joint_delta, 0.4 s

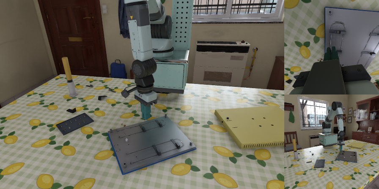R joints 6 47 8 130 -60 7 -82, 345 -23 821, 0 0 -100, 62 78 0, 5. Camera 1001 154 1282, -85 -25 -46, -26 96 -4

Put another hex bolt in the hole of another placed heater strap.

R625525623474375595102501
